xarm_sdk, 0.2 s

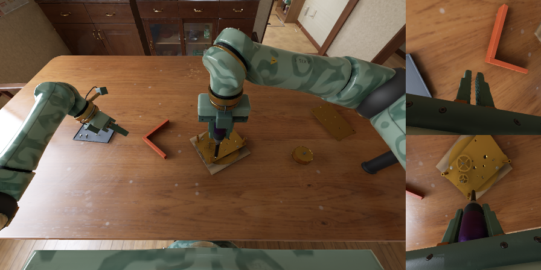R 420 -46 179, -1 0 -100, -2 -100 0, 33. L 513 297 57, 9 -44 -89, -59 -74 31, 9. Base. Head 0 55. Camera 167 0 532, 57 0 -82, 0 -100 0
right.set_servo_cartesian([420.2, -45.7, 178.8, 180.0, 0.6, -0.9])
right.set_gripper_position(258)
left.set_servo_cartesian([513.4, 297.3, 56.9, 161.0, -18.9, -32.1])
left.set_gripper_position(71)
base.move(0.0, 0.0, 0.0)
head.move(-0.1, 55.0)

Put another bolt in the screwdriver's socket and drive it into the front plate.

right.set_servo_cartesian([420.2, -45.7, 179.7, 180.0, 0.7, -0.9])
right.set_gripper_position(0)
left.set_servo_cartesian([516.9, 319.3, 52.9, 170.3, -17.5, -49.4])
left.set_gripper_position(74)
